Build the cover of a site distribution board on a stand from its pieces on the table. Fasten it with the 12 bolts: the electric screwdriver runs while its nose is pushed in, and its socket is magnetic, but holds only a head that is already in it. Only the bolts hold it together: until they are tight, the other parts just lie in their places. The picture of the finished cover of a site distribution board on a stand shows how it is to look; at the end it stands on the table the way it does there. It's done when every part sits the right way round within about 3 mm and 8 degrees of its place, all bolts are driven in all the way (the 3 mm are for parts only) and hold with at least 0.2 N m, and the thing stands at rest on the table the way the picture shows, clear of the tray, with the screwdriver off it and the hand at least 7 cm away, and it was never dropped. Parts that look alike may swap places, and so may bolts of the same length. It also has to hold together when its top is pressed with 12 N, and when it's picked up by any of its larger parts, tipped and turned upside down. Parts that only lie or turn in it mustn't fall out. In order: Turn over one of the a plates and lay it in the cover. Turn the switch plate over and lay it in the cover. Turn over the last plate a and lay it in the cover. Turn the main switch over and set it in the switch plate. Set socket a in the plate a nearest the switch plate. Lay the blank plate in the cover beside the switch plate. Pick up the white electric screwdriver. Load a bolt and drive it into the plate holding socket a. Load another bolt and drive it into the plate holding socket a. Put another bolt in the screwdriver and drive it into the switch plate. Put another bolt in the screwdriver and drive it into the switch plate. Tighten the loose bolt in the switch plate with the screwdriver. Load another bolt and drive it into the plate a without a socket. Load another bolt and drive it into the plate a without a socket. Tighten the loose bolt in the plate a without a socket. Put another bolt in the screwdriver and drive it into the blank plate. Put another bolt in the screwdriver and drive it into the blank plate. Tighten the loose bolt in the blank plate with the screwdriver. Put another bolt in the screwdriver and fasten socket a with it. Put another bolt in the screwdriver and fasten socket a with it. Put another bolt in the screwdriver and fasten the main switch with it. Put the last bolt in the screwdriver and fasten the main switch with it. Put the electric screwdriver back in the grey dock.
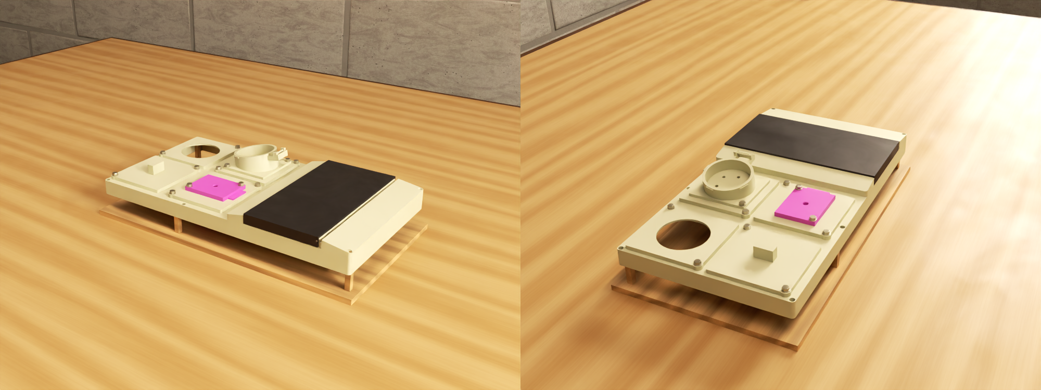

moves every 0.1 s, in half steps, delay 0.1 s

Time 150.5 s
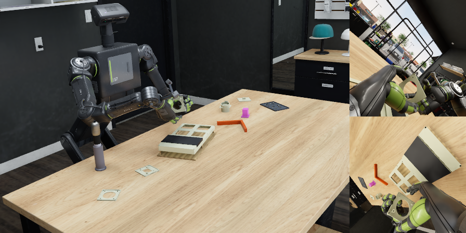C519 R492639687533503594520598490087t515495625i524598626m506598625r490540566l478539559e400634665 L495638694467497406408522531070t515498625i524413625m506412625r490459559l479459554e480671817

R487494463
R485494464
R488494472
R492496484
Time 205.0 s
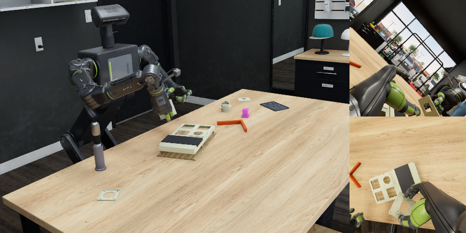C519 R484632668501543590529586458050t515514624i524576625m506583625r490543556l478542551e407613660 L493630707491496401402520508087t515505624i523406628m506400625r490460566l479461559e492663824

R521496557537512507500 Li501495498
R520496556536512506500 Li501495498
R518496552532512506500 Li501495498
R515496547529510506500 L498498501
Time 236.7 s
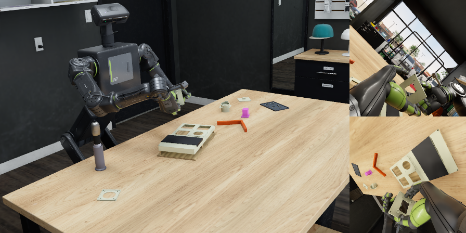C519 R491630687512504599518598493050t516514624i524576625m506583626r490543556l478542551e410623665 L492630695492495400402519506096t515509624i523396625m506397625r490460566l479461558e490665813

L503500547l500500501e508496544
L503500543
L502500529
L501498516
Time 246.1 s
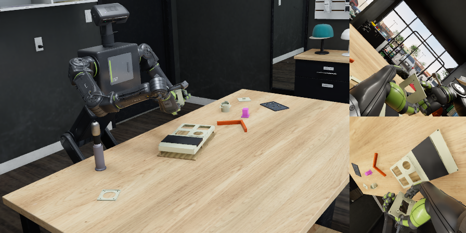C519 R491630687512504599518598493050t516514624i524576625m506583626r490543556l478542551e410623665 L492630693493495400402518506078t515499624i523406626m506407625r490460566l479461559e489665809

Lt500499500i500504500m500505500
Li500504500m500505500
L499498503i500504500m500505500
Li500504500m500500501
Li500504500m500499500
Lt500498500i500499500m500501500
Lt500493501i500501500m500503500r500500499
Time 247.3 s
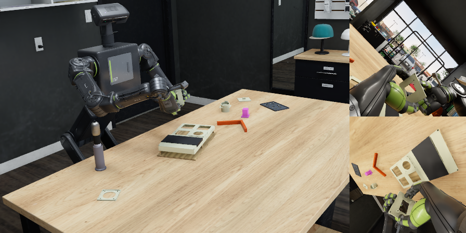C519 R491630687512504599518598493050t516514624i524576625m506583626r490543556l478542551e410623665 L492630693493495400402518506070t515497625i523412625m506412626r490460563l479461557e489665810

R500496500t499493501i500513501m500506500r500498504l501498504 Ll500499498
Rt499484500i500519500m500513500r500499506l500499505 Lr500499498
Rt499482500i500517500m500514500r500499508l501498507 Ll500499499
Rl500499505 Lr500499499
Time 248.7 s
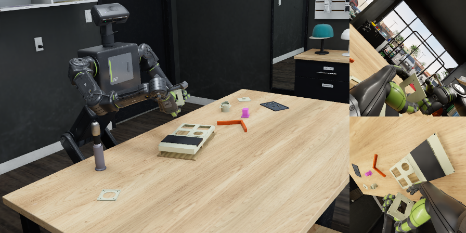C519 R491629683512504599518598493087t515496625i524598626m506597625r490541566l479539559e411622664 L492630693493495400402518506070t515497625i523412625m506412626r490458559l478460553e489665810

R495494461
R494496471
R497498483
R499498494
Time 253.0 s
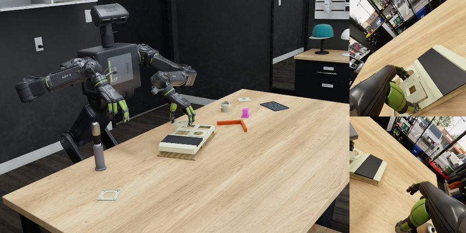C519 R432633645500600500577500436087t515496625i524598626m506597625r490541566l479539559e339604662 L498659693501600499407501536070t516497624i523412625m506412626r490458559l478460553e507624771

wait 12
Lt499494500
hold
hold
hold
Lt501494500
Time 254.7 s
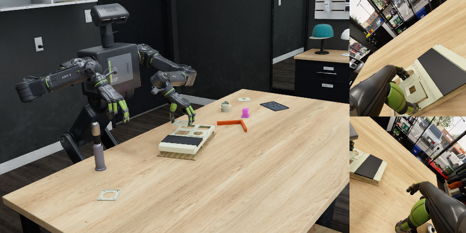C519 R432633645500600500577500436087t515496625i524598626m506597625r490541566l479539559e339604662 L498659693501600499407501536070t515497624i523412625m506412626r490458559l478460553e507624771

hold
hold
Lt500494501
hold
hold
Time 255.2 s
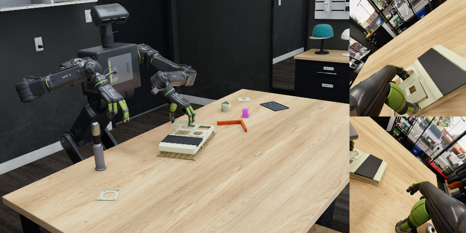C519 R432633645500600500577500436087t515496625i524598626m506597625r490541566l479539559e339604662 L498659693501600499407501536070t515497624i523412625m506412626r490458559l478460553e507624771

hold
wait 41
L499500503
L499504503501498497500
L499510503
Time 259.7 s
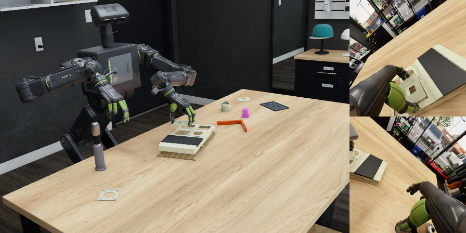C519 R432633645500600500577500436087t515496625i524598626m506597625r490541566l479539559e339604662 L498660693502600499406502535070t515497625i523412625m506412626r490458559l478460553e507624771

L499520503500496496500
L499528503499494494500
L498528504
L499524503498498497500
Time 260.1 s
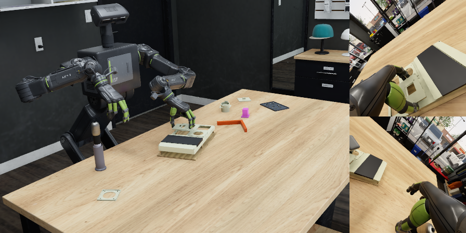C519 R432633645500600500577500436087t515496625i524598626m506597625r490541566l479539559e339604662 L498665693505600499406505532070t515497625i523412625m506412626r490458559l478460553e506627771

L500518504e497502499
L499512503
L501506502
L499506503
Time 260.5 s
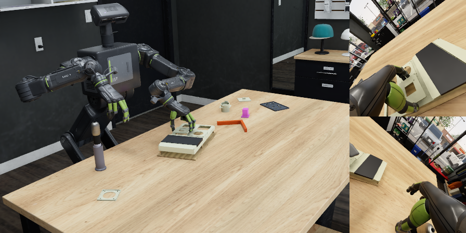C519 R432633645500600500577500436087t515496625i524598626m506597625r490541566l479539559e339603662 L498669693506600499405506532070t515497625i523412625m506412626r490458559l478460553e505627771

hold
Lt500497500i500502500m500502499
Lt500501500i500498500m500498500
Lt500505500i500495500m500493500r500500501l500500501
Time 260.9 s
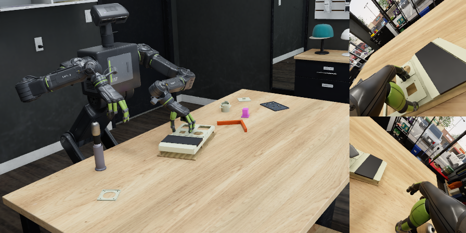C519 R432633645500600500577500436087t515496625i524598626m506597625r490541566l478539559e339603662 L498669693506600499405506532065t515494625i523414626m506415625r490458559l478460553e505628771

Lt500506500i500492500m500491501r500501503l500501503
Lm500494500
Lr500501503
Lt500501500l501500501
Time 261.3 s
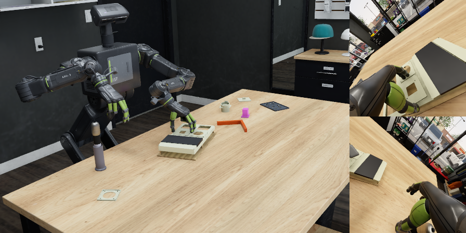C519 R432633645500600500577500436087t515496625i524598626m506597625r490540566l478539559e339603662 L498669693506600499405506532078t515500625i523406626m506406626r490459562l478461556e505628771

L499494503r500500502l500500501
L499490503t500504500i500497500m500497500r500500502l500500502
L499480503l500500502
L499470503r500500502l500500502
L499454503
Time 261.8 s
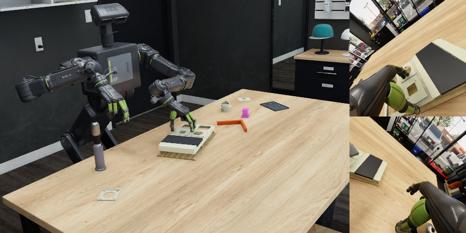C519 R432633645500600500577500436087t515496625i524598626m506597625r490541566l479539559e339603662 L498666693506600499405506532085t515504625i524403626m506403625r490460565l479461558e506626771

L501448502
L501458502e506470491
L499474503
L500486504
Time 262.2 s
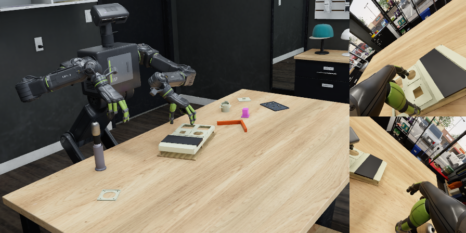C519 R432633645500600500577500436087t515496625i524598626m506597625r490541566l479539559e339604662 L498658693506600499405506532086t515504625i524403626m506403625r490460566l478461559e507621770

hold
hold
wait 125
R503498498500498500500
R507502489500494500500
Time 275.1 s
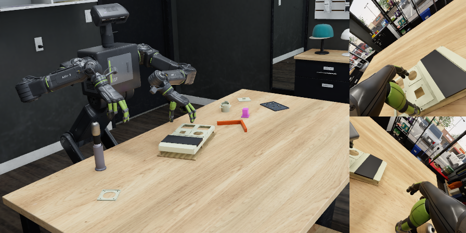C519 R432633645500600500577500436087t515496625i524598626m506597625r490541566l479539559e339604662 L498657693506600499405506532086t515504625i524403626m506403625r490460566l478461559e507621770

R515510474499490498500t500502500m500498500
R522518456499484498500t500507501i500497500m500496500r500500498l500500499
R531526439500476500500t501511501i500495501m500494500r500500497l501500497
R539530429500472500500t500510501i500495501m500495500r500500497
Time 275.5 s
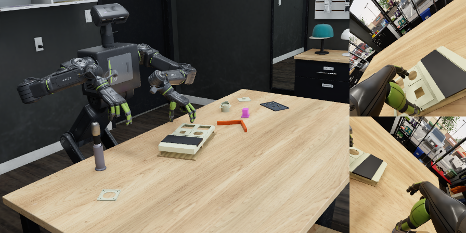C519 R436636637500600500583500444080t515500625i524596626m506595625r490541565l479539559e343606660 L498657693506600499405506532086t515504625i524403626m506403625r490460566l478461559e507621770

R542532423497472499500t500495499i500502499m500503500r500500502l500500502
R540532419496472498500r500500502l500500502
R538532420498470497500r500500502
R538534420499470498500i500501500l500500501
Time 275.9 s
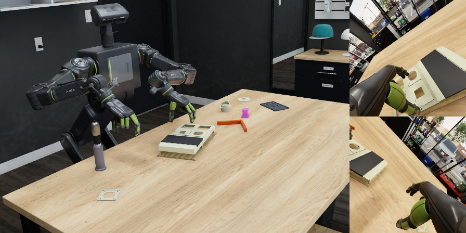C519 R444643622500600500592500461080t515500625i524595625m506595625r490540565l479539559e352611657 L498657693506600499405506532086t515504625i524403626m506403625r490460566l478461559e507621770

R538532425497472499500
R535526434497474499500
R526518451497480499500
R516510469497488499500
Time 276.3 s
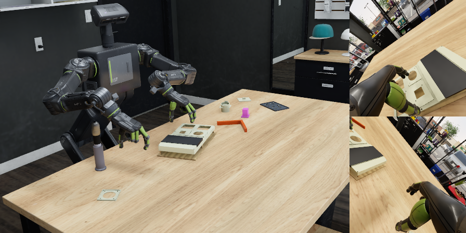C519 R452651605500600500598500481084t515497624i524597625m506596625r490540566l479539560e371616654 L498657693506600499405506532086t515504625i524403626m506403625r490460566l478461559e507621770

R508504486497494499500
hold
hold
R499496503
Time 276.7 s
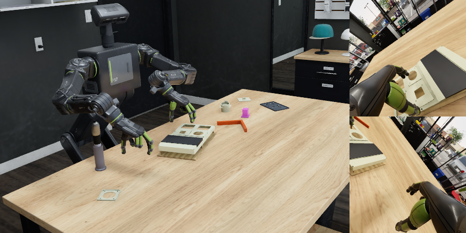C519 R454653600501600499599499488084t515497624i524596625m506596625r490540566l479539560e378616654 L498657693506600499405506532086t515504625i524403626m506403625r490460566l478461559e507621770

hold
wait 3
B500497500
B500489500
B499476500
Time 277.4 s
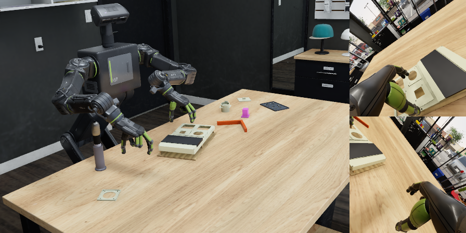C519 R454653600501600499599499488084t515497624i524596625m506596625r490540566l479539560e377616653 L498657693506600499405506532086t515504625i524403626m506403625r490460566l478461559e506621768

B498464499
B498455499
B498450499
B498451499
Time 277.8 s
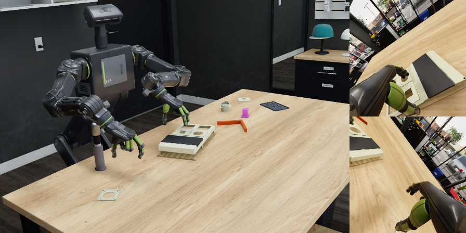C519 R442653587501600499599499487084t515497624i524596625m506596625r490540566l479539560e364616639 L486657680506600499405506532086t515504625i524403626m506403625r490460566l478461559e493621755

L502498503 B499455499
B499463500
R505494509 B499474500
B499488500
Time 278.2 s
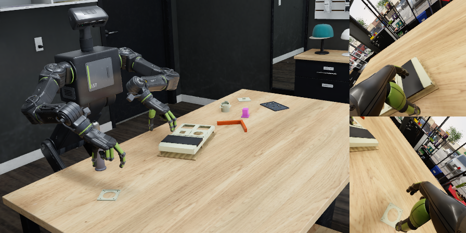C519 R430653573501600499599499487084t515497624i524596625m506596625r490540566l479539560e353616627 L474657666506600499405506532086t515504625i524403626m506403625r490460566l478461559e483621743

hold
hold
hold
hold
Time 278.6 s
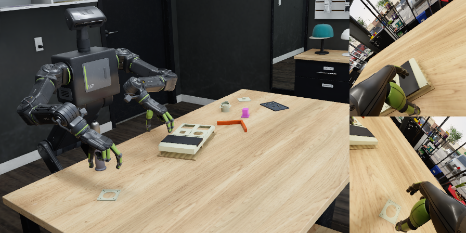C519 R429653573501600499599499487084t515497624i524596625m506596625r490540566l479539560e352616627 L474657666506600498405506532086t515504625i524403626m506403625r490460566l478461559e482621742

hold
hold
hold
hold
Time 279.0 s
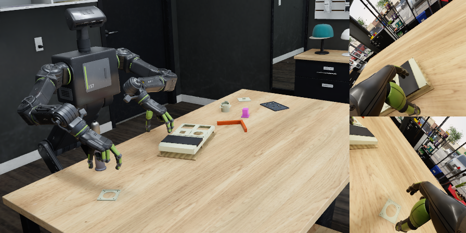C519 R429653572501600499599499487084t515497624i524596625m506596625r490540566l479539560e352616627 L473657665506600499406506532086t515504625i524403626m506403625r490460566l478461559e482621742

hold
hold
hold
hold
hold
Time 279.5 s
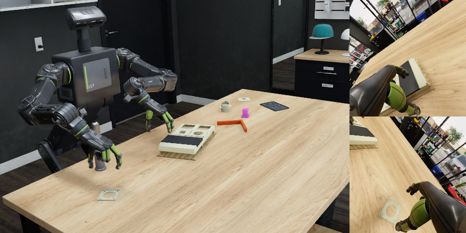C519 R429653573501600499599499487084t515497624i524596625m506596625r490540566l479539560e352616627 L473657665506600499405506532086t515504625i524403626m506403625r490460566l478461559e482621742

hold
R499498503
R500506504
R500518504
R502532503
R504542502
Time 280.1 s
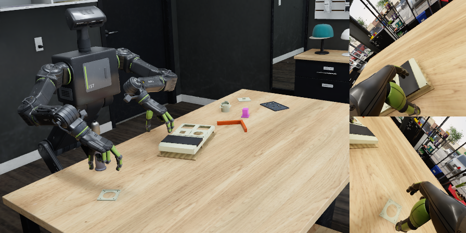C519 R429656573501600499599499487084t515497624i524596625m506596625r490540566l479539560e352617627 L473657665506600499406506532086t515504625i524403626m506403625r490460566l478461559e482621742

R504546502
R501542502
R501530502
R502516503
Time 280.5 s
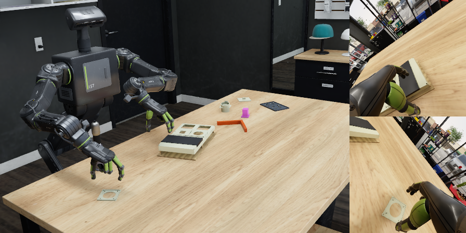C519 R430666573501600499599499487084t515497624i524596625m506596625r490540566l479539560e354621628 L473657665506600499405506532086t515504625i524403626m506403625r490460566l478461559e482621742

hold
R499498503500498500500
hold
hold
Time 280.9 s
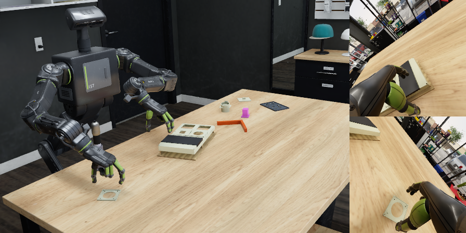C519 R430668573501600500599499488084t515497624i524596625m506596625r490540566l479539560e354622628 L473657665506600499406506532086t515504625i524403626m506403625r490460566l478461559e482621742

hold
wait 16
R499500503
R499508503
R499516503t500502500i500499500m500499500
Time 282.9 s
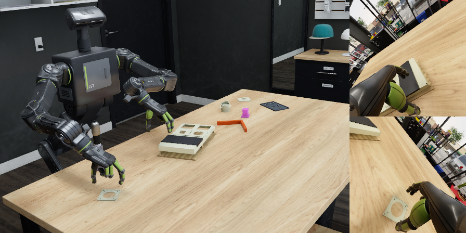C519 R430669572501600499599499488084t515497624i524596625m506596625r490540566l479539560e354622628 L473657665506600499406506532086t515504625i524403626m506403625r490460566l478461559e482621742

R498526504t500507501i500497501m500496500r500500499l500500499
R498530504t500511501i500494501m500494500r500500497l501500497
R500532504t500511501i500494501m500494500
R502528503t500508500i500495500m500495500r500500497l501500497
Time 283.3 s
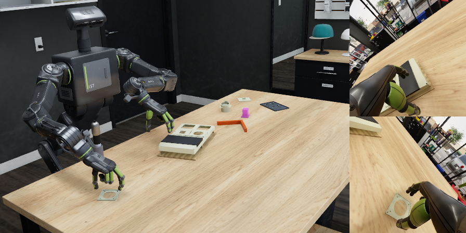C519 R429676573501600500599499488069t515507626i524591626m506591625r490540563l479539557e355625629 L473657665506600499406506532086t515504625i524403626m506403625r490460566l478461559e482621742

R499522503t500493499i500502499m500502500r500500502l500500502
R499514503t500491499r500500502l500500502
R499508503
R500504504r500500502l500500501
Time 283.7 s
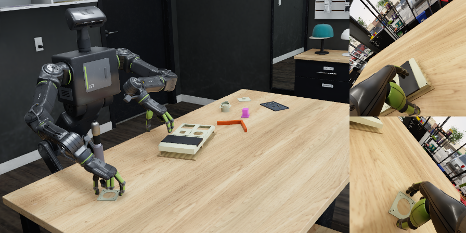C519 R430680572501600500599499488076t515501625i524593625m506592625r490540565l479539559e356626630 L473657665506600499405506532086t515504625i524403626m506403625r490460566l478461559e482621742

R500502504
Rr500500501
hold
R498500504t501504500i500495500m500495500
hold
